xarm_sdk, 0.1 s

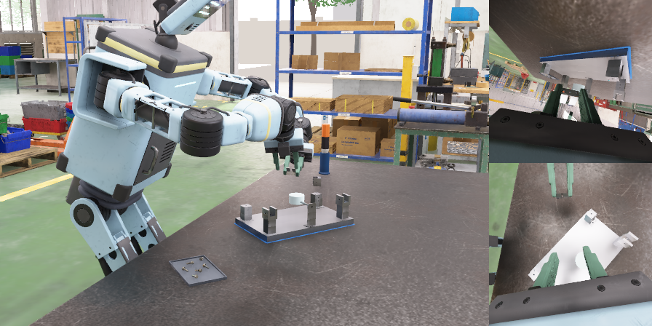R 474 -1 185, 0 52 -86, 98 16 10, 45. L 456 171 123, -1 -84 -54, 100 4 -8, 30. Base. Camera 786 -1574 558, -26 94 -22, 96 27 0
right.set_servo_cartesian([474.1, -1.5, 184.6, 173.4, -30.4, 102.6])
right.set_gripper_position(345)
left.set_servo_cartesian([456.3, 170.9, 122.5, -171.9, 57.2, 99.0])
left.set_gripper_position(234)
base.move(0.0, 0.0, 0.0)

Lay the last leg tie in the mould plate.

right.set_servo_cartesian([478.7, 42.4, 191.4, 177.9, -39.4, 92.9])
left.set_servo_cartesian([472.4, 128.1, 135.0, -176.1, 66.9, 94.1])
left.set_gripper_position(0)
